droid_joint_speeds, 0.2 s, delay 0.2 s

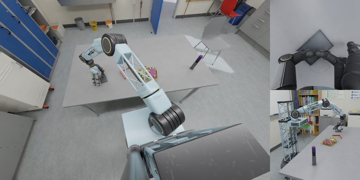R joints -19 67 25 66 -29 70 -97, 718 386 20, -21 -22 -95, -81 58 4, 0, tips 0 -12 158, 30 109 169, 0 9 160, -30 109 168. Torso joints 502. Base. Camera 3 186 875, 47 -13 -88, -26 -96 0

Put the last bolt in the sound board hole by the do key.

[0.00, 0.00, 0.00, 0.00, 0.00, 0.00, 0.00, 1.00, 0.000, 0.000, 0.000, 0.000, 0.000, 0.000, 0.000, 0.000, 0.000, 0.000, 0.000, 0.000, 0.000, 0.000, 0.000, 0.00]
